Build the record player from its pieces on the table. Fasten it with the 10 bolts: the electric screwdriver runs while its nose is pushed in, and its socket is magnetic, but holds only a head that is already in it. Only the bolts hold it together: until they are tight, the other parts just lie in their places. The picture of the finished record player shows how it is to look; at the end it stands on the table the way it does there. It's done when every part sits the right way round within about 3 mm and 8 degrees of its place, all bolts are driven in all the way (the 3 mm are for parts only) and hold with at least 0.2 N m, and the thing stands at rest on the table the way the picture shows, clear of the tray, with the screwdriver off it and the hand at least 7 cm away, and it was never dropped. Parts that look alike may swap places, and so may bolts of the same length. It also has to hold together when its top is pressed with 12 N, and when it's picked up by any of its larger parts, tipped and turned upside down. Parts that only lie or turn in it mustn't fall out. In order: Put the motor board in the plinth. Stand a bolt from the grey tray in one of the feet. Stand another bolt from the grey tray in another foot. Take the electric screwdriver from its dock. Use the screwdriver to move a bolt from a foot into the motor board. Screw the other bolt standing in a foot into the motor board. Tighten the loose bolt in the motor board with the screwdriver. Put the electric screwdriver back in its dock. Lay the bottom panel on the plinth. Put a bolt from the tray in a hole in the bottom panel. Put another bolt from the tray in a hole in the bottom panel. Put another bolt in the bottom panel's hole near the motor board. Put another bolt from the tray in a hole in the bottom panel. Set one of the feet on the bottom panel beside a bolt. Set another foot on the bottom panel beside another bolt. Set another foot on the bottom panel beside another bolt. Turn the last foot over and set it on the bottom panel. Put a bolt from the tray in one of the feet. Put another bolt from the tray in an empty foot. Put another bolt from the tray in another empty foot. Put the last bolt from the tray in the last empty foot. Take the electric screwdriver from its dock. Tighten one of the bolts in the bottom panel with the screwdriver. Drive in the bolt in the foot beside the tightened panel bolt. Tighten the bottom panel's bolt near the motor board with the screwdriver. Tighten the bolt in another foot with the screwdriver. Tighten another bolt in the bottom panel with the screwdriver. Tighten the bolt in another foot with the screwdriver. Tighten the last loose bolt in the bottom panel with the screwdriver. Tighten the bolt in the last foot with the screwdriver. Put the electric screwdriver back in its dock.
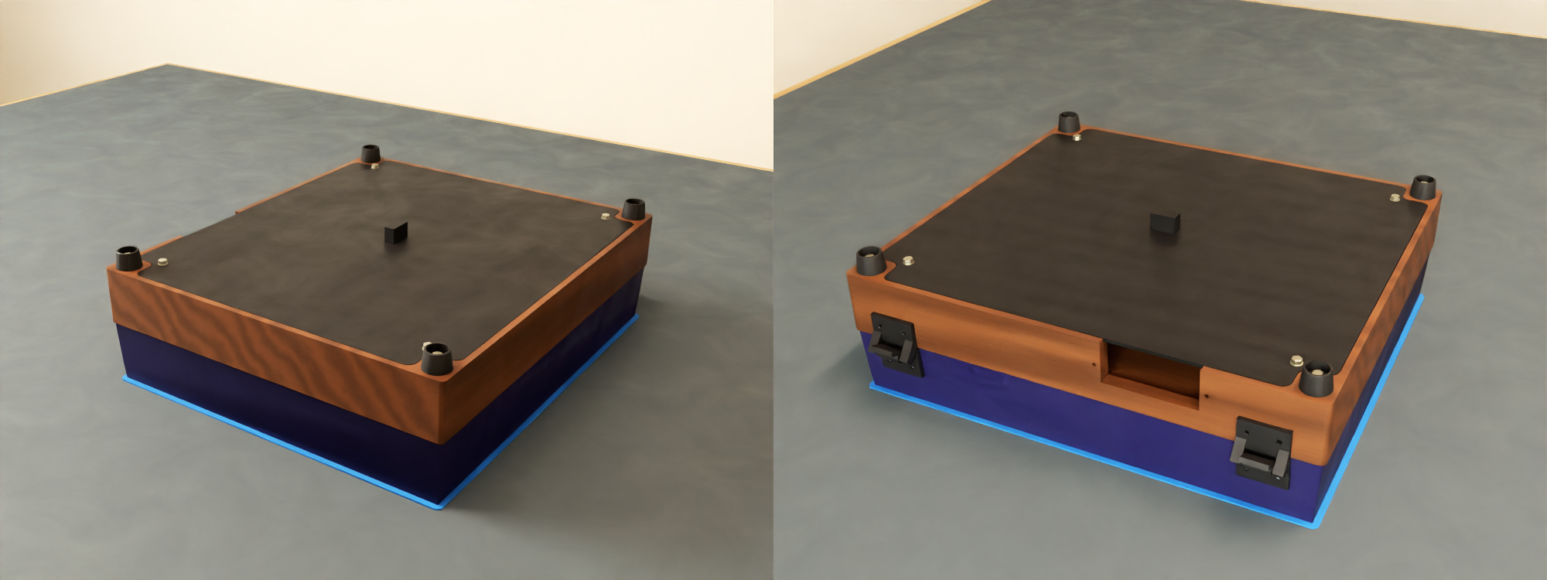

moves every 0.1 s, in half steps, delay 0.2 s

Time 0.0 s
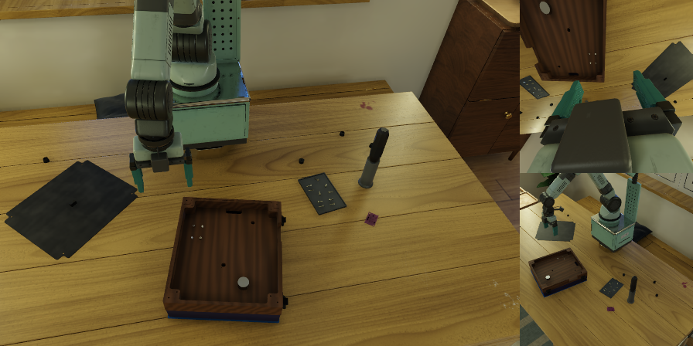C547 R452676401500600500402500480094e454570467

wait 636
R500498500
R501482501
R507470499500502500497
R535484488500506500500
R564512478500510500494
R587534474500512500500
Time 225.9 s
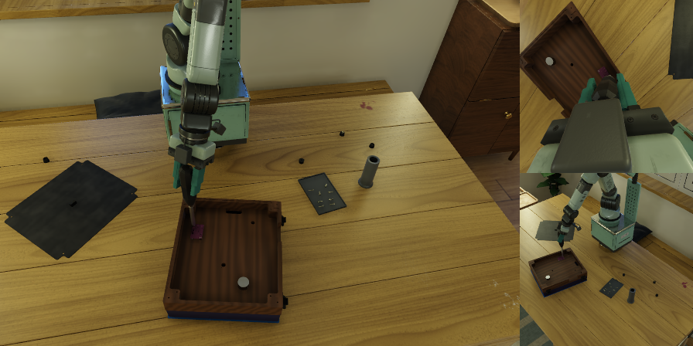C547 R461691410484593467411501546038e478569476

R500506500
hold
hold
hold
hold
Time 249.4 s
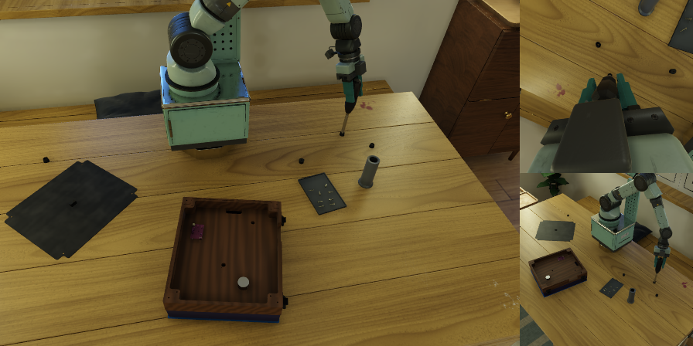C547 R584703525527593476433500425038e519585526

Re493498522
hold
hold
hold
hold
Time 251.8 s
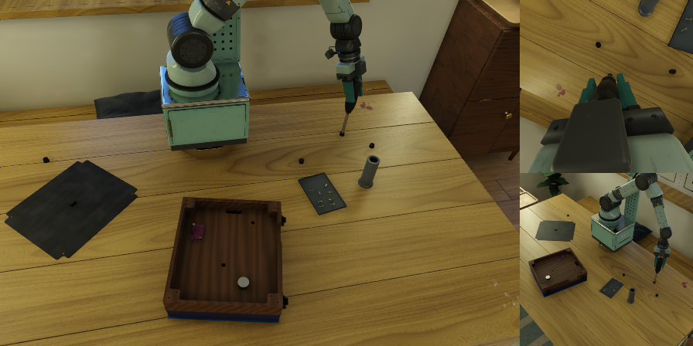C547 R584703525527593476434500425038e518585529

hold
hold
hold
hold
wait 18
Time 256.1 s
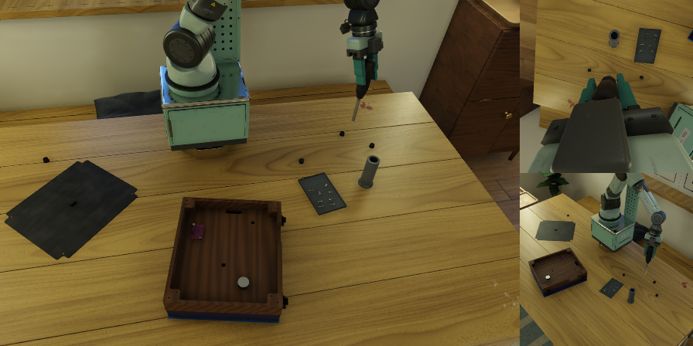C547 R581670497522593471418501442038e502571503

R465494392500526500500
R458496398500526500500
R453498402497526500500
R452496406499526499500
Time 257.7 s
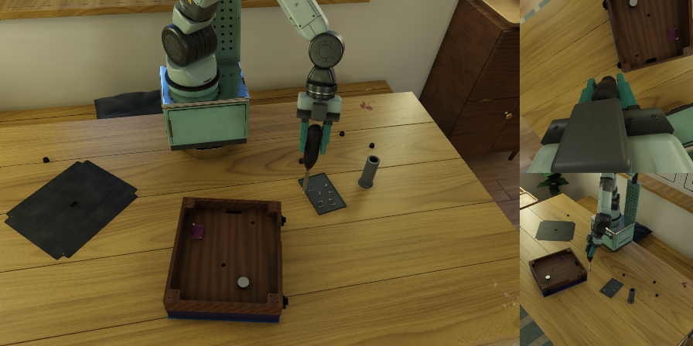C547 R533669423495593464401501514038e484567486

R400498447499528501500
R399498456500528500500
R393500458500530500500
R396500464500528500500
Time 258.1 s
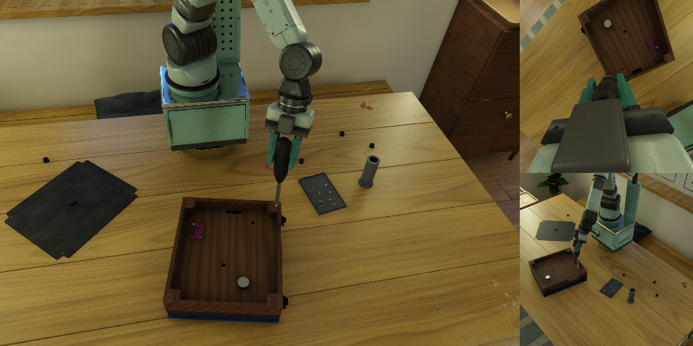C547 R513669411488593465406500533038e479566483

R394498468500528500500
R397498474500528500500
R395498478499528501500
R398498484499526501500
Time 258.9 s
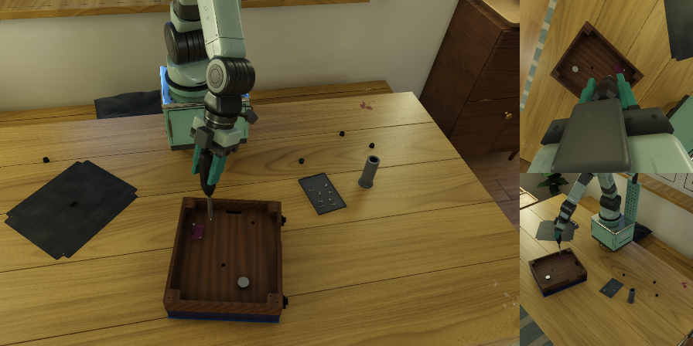C547 R473670402476593471424501565038e469565480

R484528500501504501500
R490528501
R494530500500502500500
R497530500
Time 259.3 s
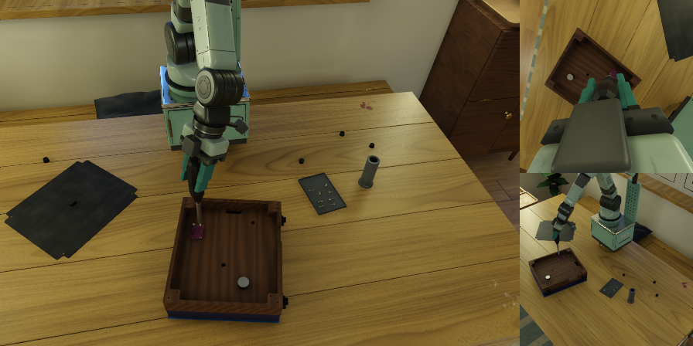C547 R467676401474593473428500569038e470566477

R500532500
R501530501
R501528501
R499524501
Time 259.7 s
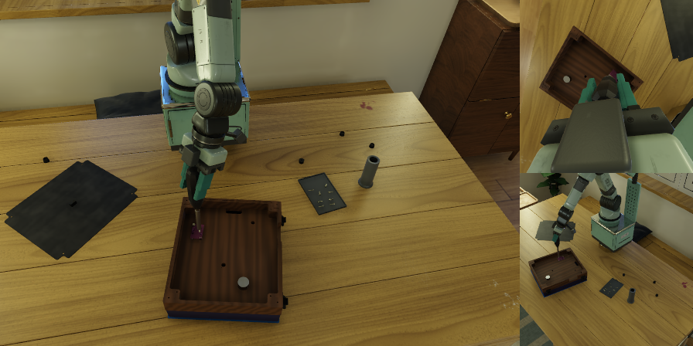C547 R466683401474593473428500570038e472569473

R500514500
hold
hold
hold
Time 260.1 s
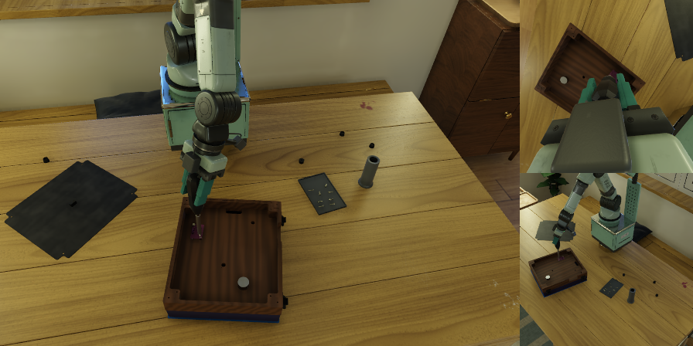C547 R466687401474593473428500570038e474571470

R500498500
hold
hold
hold
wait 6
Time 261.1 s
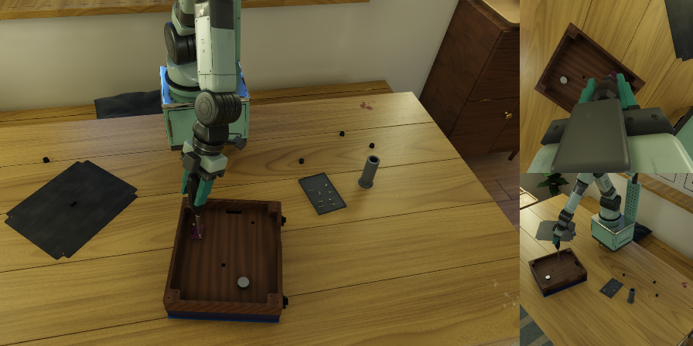C547 R466687401474593473428500570038e474571470

hold
hold
hold
hold
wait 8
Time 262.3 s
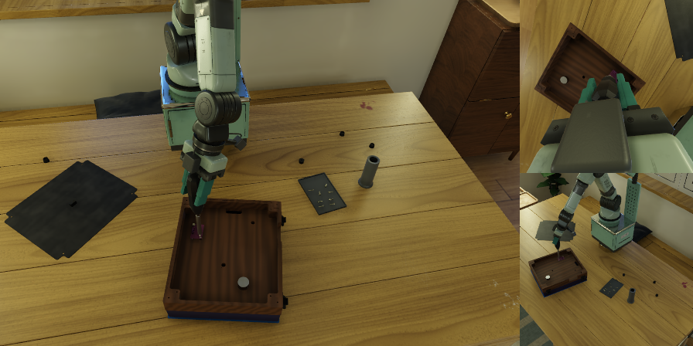C547 R466687401474593473428500570038e474571470

hold
hold
hold
hold
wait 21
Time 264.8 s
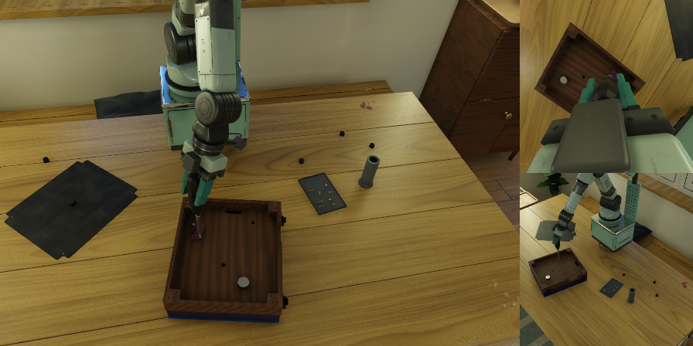C547 R466687401474593473428500570038e474571470

hold
hold
hold
hold
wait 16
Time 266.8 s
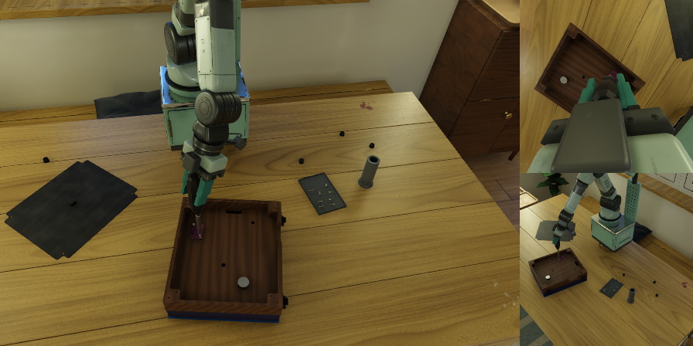C547 R466687401474593473428500570038e474571470

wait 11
R500502500
R500504500499502499500
hold
hold
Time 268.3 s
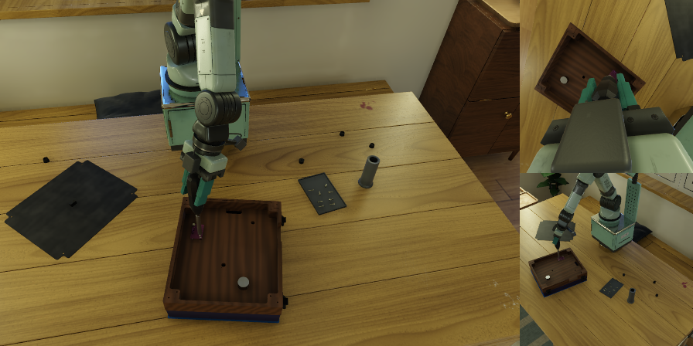C547 R466687401474593473428500570038e474571470

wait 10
R500500500
R500502500
hold
R500502500
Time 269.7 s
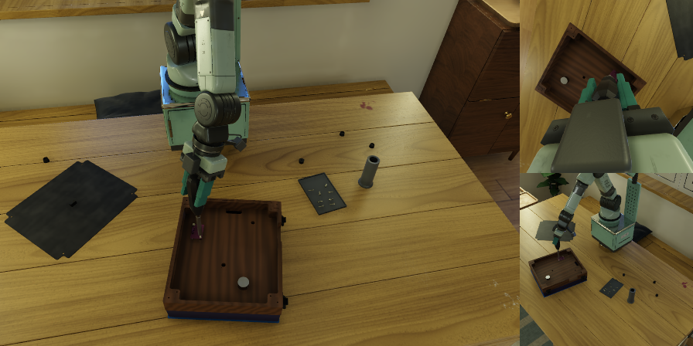C547 R466688401475593473429501570038e475571469

hold
R500502500
hold
R500502500
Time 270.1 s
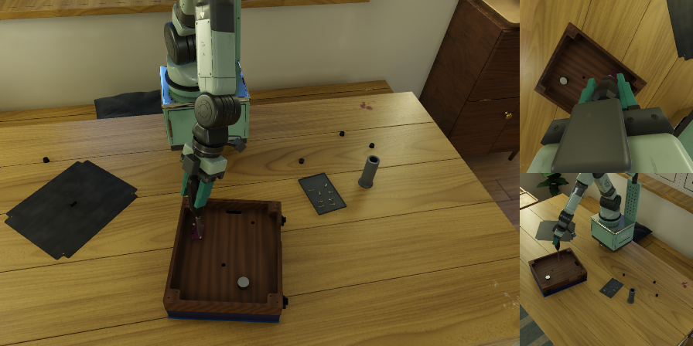C547 R466689401474593473429501570038e475571469

hold
hold
hold
hold
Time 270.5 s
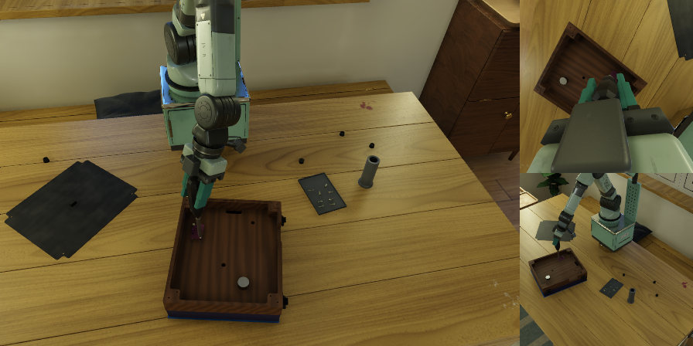C547 R466689401474593473429501570038e475572468

hold
Re511502504
hold
hold
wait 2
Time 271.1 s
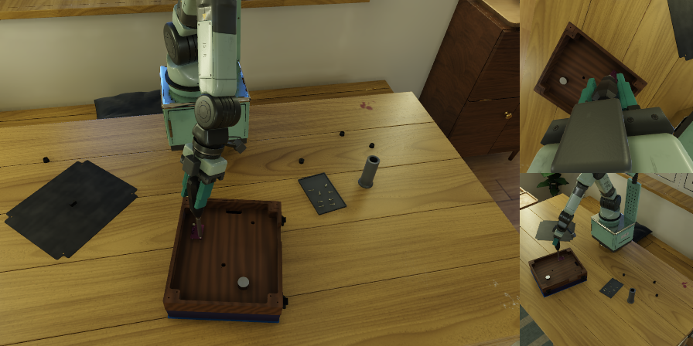C547 R466689401475593473429501570038e477572469

hold
hold
R501500501
R503500503499502501500
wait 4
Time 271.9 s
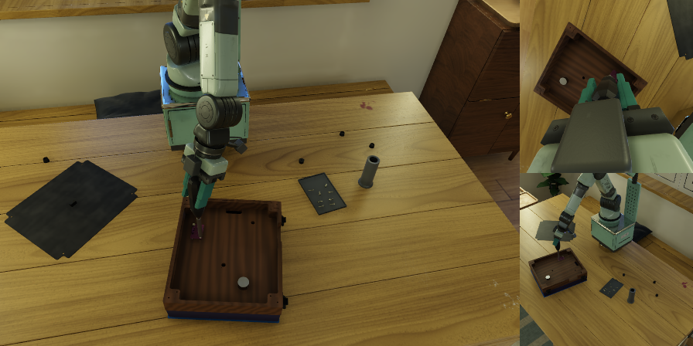C547 R467690401474592473429501571038e478572469

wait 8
R500500500
hold
R500502500
hold
hold
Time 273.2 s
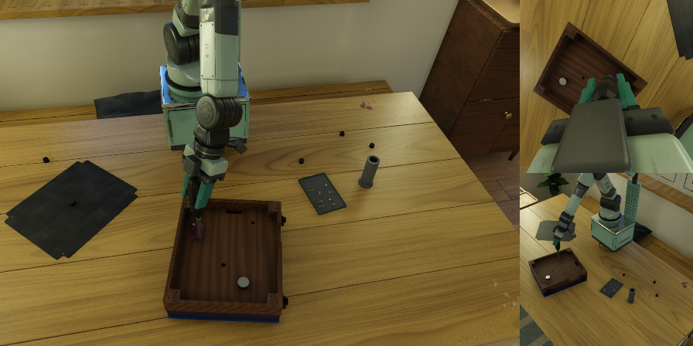C547 R466690401474592473429501571038e478572469

R500500500
hold
hold
hold
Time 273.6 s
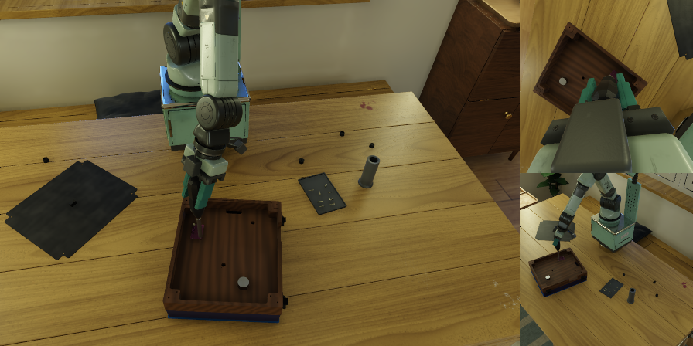C547 R466690401474593473429501571038e478572469

hold
Re513502502
hold
hold
hold
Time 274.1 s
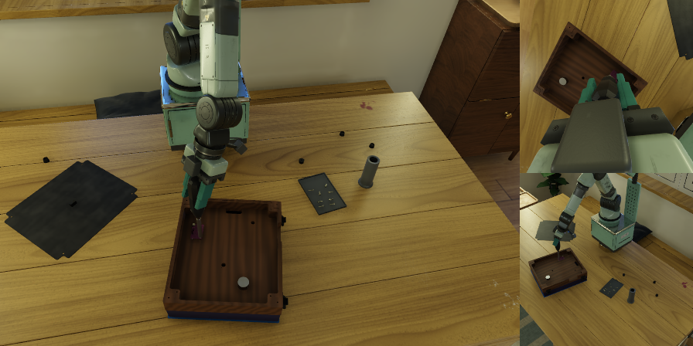C547 R466690401474593473429501571038e479572469

hold
hold
R500502500
R500504500
hold
R500504500
R500506500
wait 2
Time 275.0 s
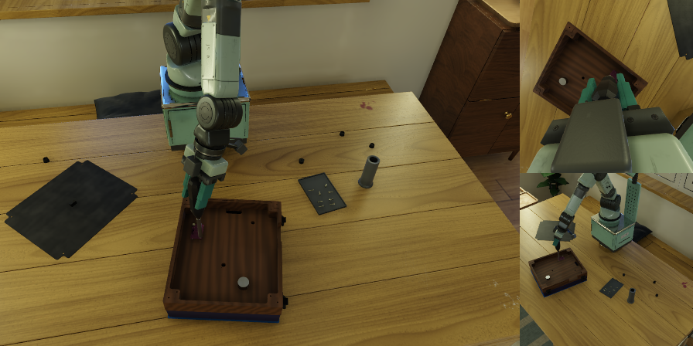C547 R467691401474593473429501571038e480573469

hold
R499506501
hold
hold
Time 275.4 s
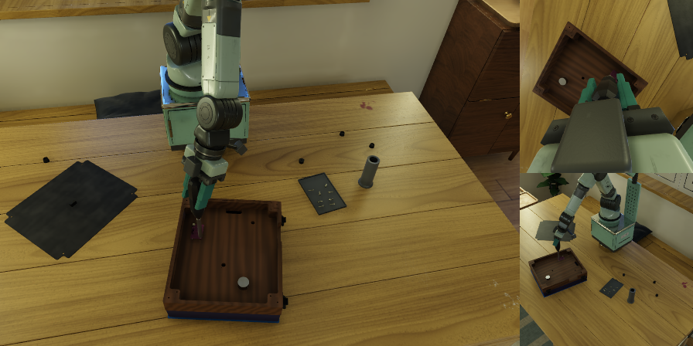C547 R467691401474592473429501571038e480573469

R500506500
hold
hold
hold
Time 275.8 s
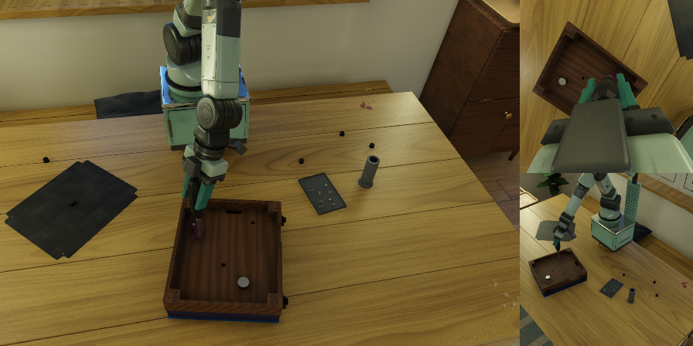C547 R466691401474592473429501571038e480573469

hold
R500506500
hold
R499506501
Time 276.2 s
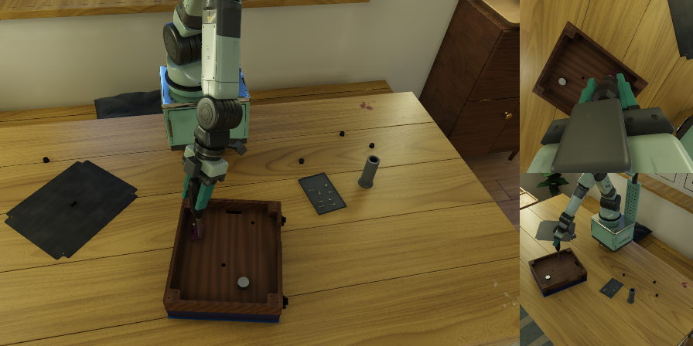C547 R467691401474592473429501571038e480573469

R499506501
hold
R500506500
hold
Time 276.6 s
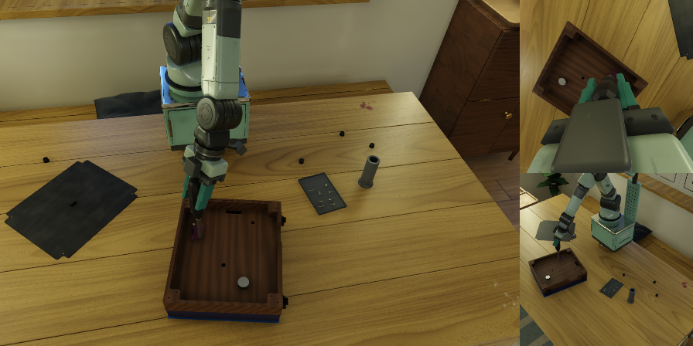C547 R466691402474592472429501571038e480573468

hold
hold
R499506501
hold
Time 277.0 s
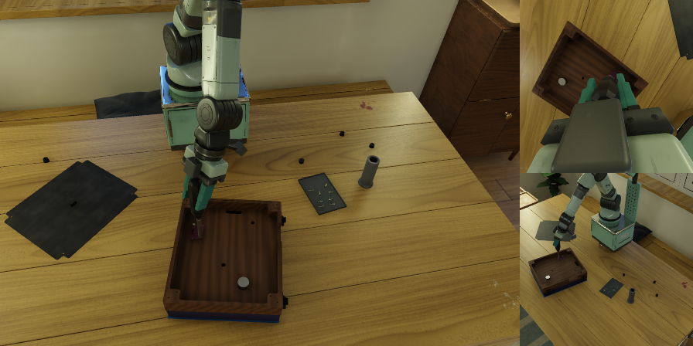C547 R467691401474592473429501571038e480573468

hold
R500506500
hold
hold
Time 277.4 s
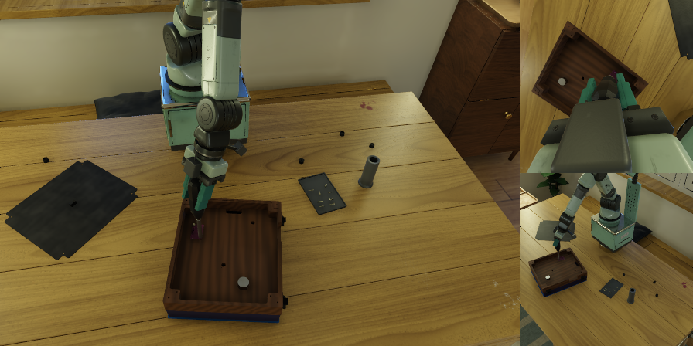C547 R466692402474592472429501571038e480573468

R499506501
hold
hold
R500506500
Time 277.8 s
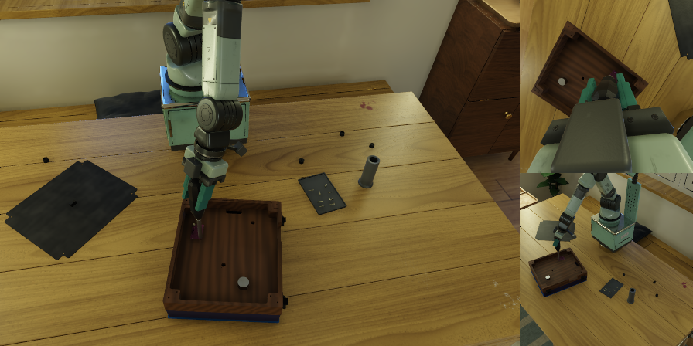C547 R467692402474592472429501571038e480573468

hold
hold
R499506501
hold
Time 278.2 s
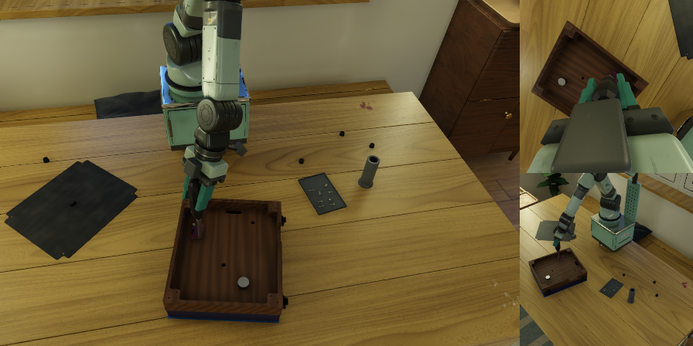C547 R467692401474592473429501571038e480574468

hold
R500506500
hold
hold
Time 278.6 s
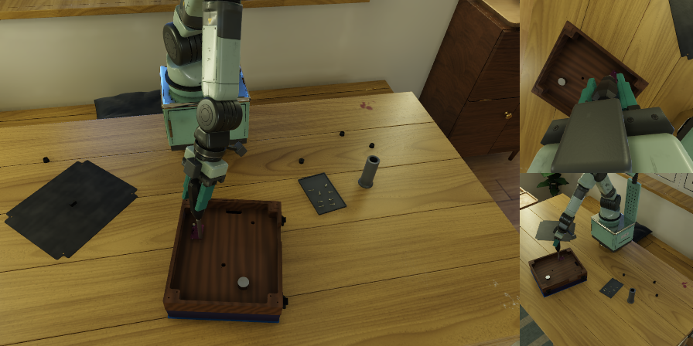C547 R466692402474592472429501571038e480574468

hold
R499506501
hold
hold
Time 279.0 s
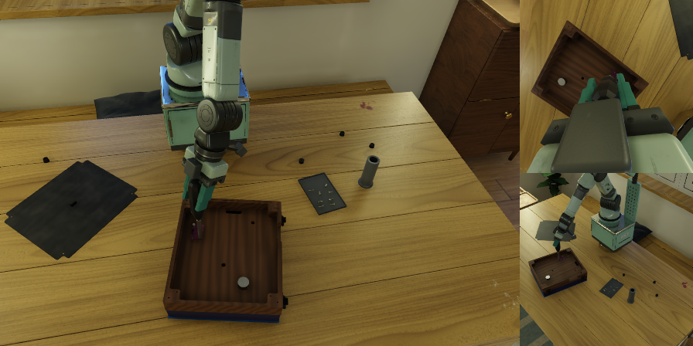C547 R467692401474592473429501571038e481574468

hold
hold
Re562518509
hold
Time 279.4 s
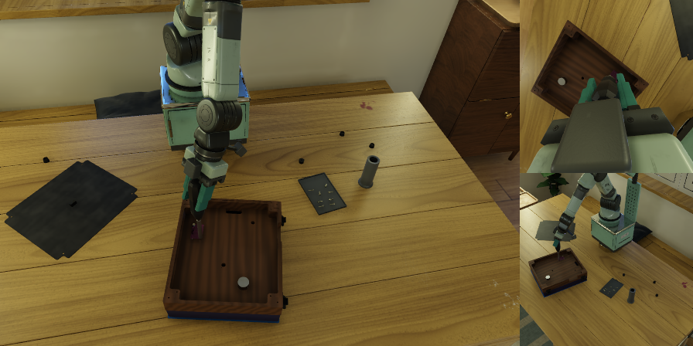C547 R466692401474592472429501571038e481574468

hold
hold
hold
hold
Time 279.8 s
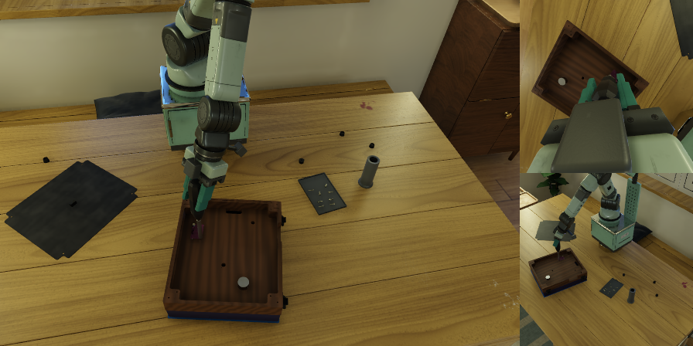C547 R467692401474593472429501571038e488575470

hold
hold
hold
hold
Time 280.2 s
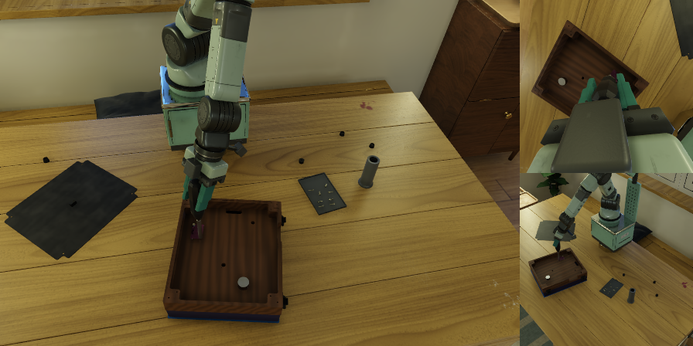C547 R467692401474593472429501571038e488575470

hold
hold
hold
hold
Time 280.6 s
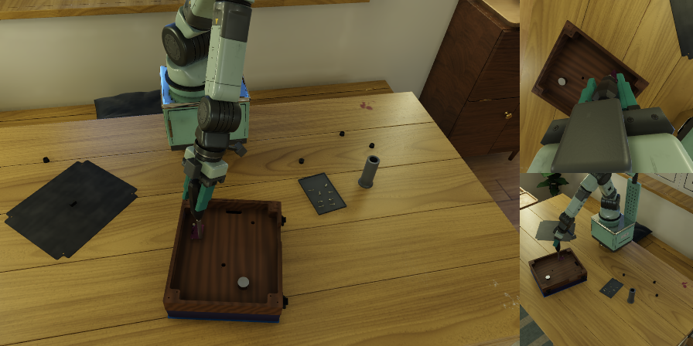C547 R467692401474593472429501571038e488575470

hold
hold
hold
hold
